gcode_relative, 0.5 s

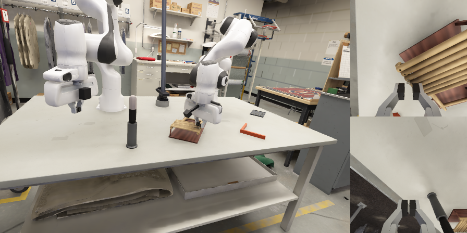R 577 -506 171, 0 1 -100, -80 60 1, 3. L 572 5 86, 0 0 -100, -94 -35 0, 13. Camera 1292 -425 406, -87 36 -33, 35 93 10

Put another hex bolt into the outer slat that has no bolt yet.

T1 G91 G1 X0.0 Y0.0 Z0.0 A0.0 B0.0 C0.0 S6.4
T2 G91 G1 X11.6 Y51.8 Z32.2 A-3.2 B-0.9 C15.1 S22.0
